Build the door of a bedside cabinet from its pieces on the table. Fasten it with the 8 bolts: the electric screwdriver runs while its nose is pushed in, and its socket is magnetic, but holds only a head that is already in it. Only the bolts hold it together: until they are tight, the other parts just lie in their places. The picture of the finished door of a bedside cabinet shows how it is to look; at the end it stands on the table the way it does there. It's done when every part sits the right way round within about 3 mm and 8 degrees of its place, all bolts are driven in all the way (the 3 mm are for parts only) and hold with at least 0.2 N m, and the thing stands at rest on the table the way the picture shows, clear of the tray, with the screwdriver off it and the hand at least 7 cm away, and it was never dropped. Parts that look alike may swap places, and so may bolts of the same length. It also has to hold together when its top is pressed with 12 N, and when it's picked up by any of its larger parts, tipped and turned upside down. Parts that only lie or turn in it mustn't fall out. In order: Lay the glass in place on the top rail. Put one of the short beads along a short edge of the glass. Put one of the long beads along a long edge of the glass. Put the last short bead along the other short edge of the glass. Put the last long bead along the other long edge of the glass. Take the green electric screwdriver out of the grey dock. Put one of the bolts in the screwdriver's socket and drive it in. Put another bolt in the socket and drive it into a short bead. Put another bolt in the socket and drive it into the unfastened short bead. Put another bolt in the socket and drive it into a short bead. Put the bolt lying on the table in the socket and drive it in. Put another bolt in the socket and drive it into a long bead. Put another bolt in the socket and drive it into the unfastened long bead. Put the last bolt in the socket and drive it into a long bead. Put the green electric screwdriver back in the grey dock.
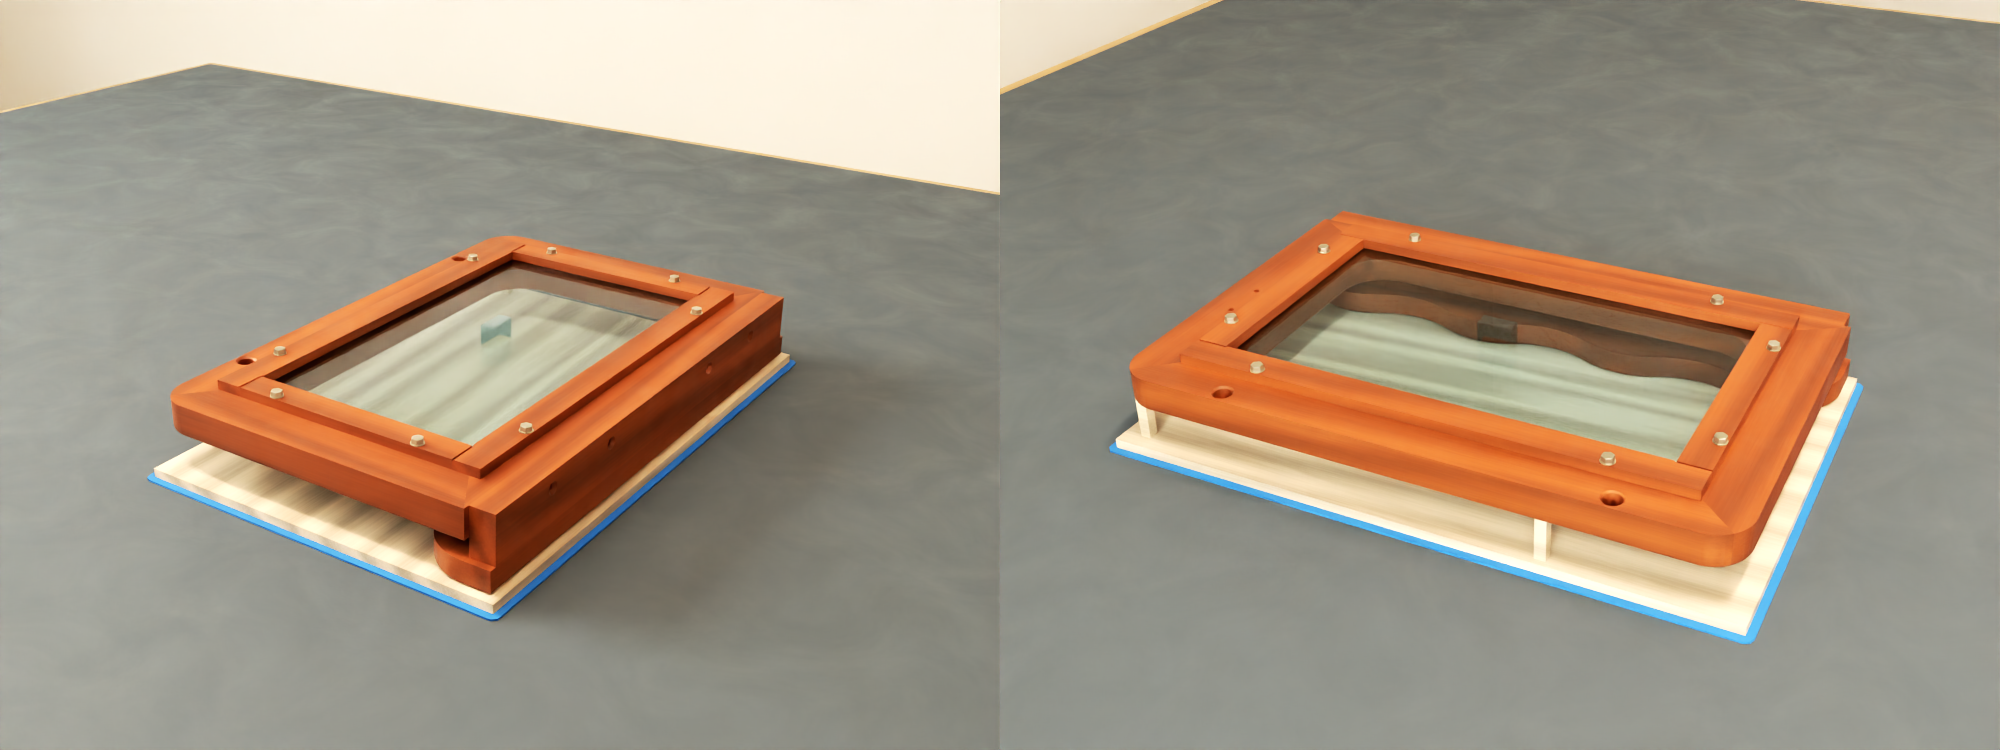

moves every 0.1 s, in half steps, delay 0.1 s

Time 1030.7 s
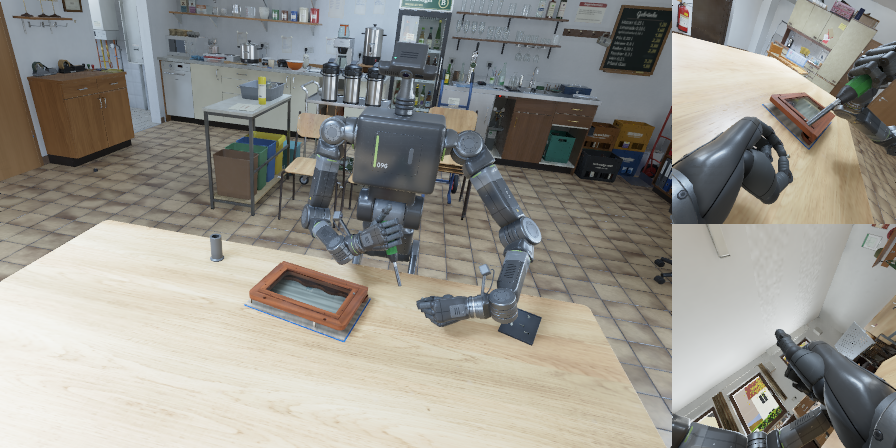C527 R560625508591466524503448415000t565595580i522544574m506540571r488538570l472540572e494666590 L570677486447540575582499557000t518459605i519446607m507455563r490457556l478458551e651641527

R502508498 L450494501513492509500
R502504498 L464494502510496507500
L480496501506498504500
R500500500
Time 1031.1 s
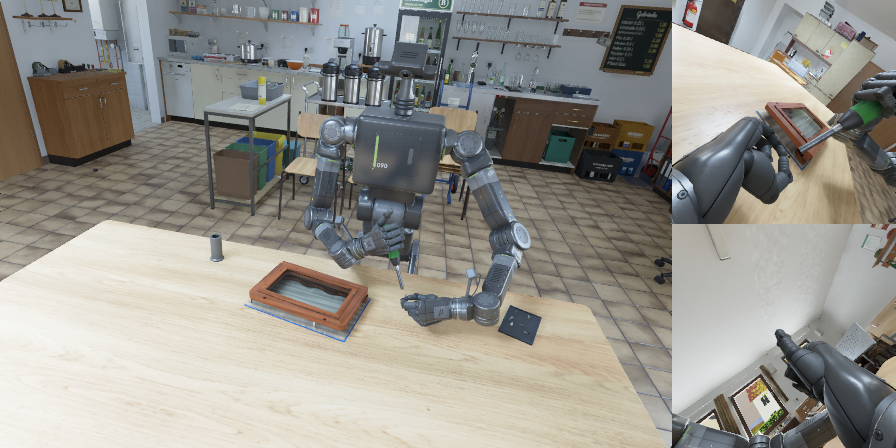C527 R561627507591465524503447415000t565595580i522544574m506540571r488538570l472540572e495666589 L560675486442530576579499561000t518459605i519446607m507455563r490457556l478458551e646644527

hold
hold
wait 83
L498498502
L498496506498494500500
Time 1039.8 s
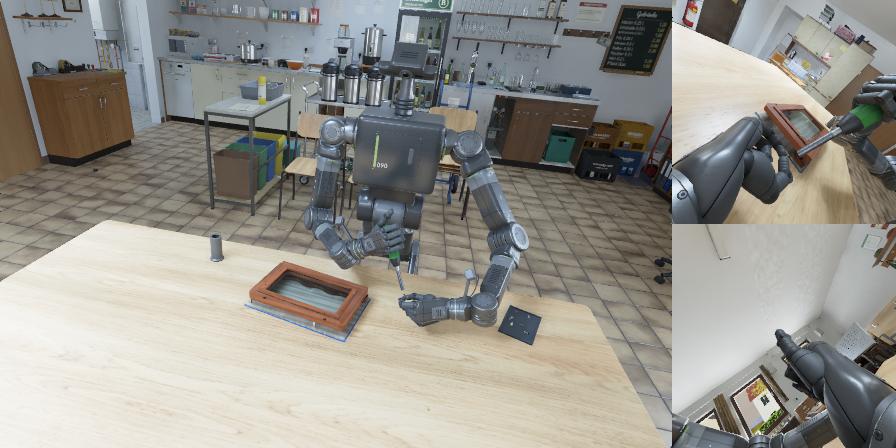C527 R561627507591465524503447415000t565595580i522544574m506540571r488538570l472540572e495666589 L560675486442529576579499561000t518459605i519446607m507455563r490457556l478458551e646644527

L497492512496488500500
L497490514496486500500
R500498502 L497488514496486500500
L497490508
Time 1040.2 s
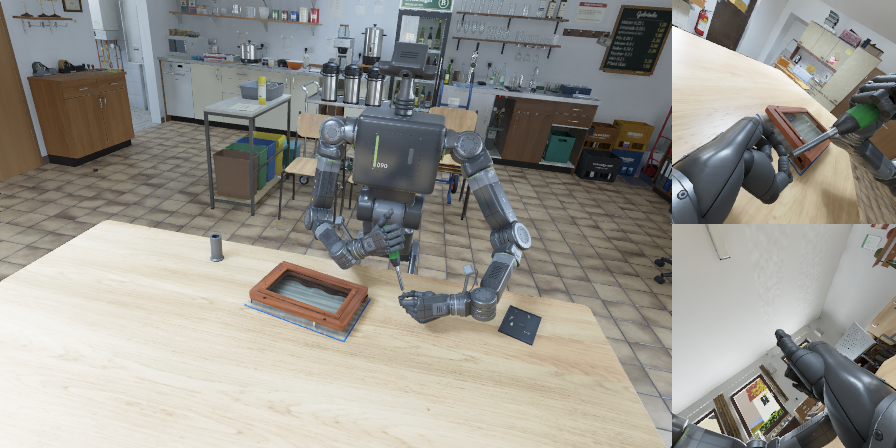C527 R561627507591466524503447415000t565595580i522544574m506540571r488538570l472540572e495666589 L560674488436531570574500567000t518459605i519446607m507455563r490457556l478458551e651645532

L498492504
hold
L498496502
L498496502498496502500
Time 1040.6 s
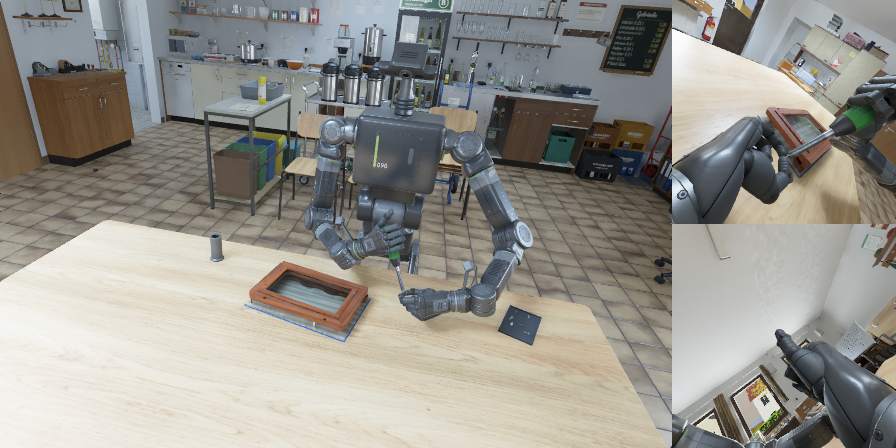C527 R561628507591465524503447415000t565595580i522544574m506540571r488538570l472540572e495666589 L560673488435532569573501568000t518459605i519446607m507455563r490457556l478458551e652645533

L500496504498492502500
L500498504496490504500
L498498502496492504500
L496498500496492504500
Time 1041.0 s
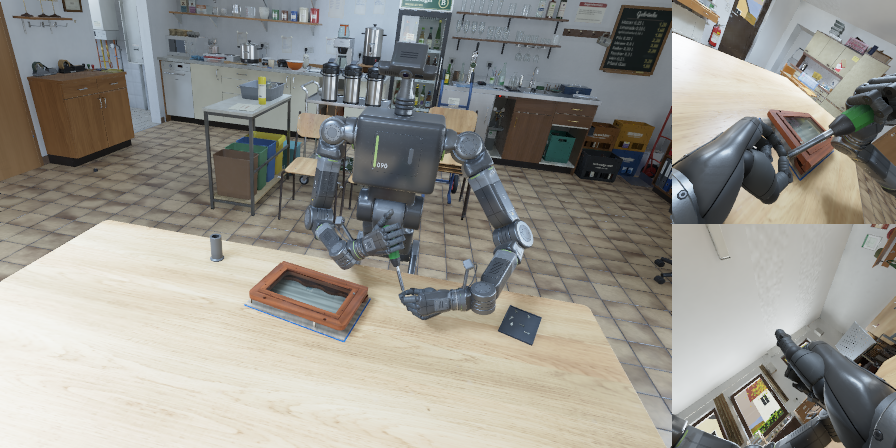C527 R561627507591465524503447415000t565595580i522544574m506540571r488537570l472540572e495666589 L560673488431532565569504572000t518459605i519446607m507455563r490457556l478458551e654646535

L496498500498490504500
L500498500498490504500
L502496500496490504500
L502498502496492504500
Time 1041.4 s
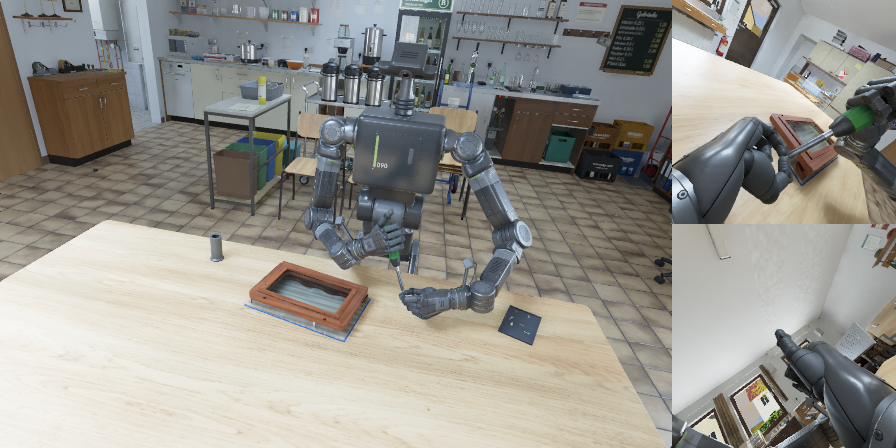C527 R561628507591466524503447415000t565595580i522544574m506540571r488538570l472540572e495666589 L559673488426531560564507576000t518459605i519446607m507455563r490457556l478458551e655647538

L500498504496492504500
L498500506498490504500
L498498504498490504500e509502515
L498498504498494502500
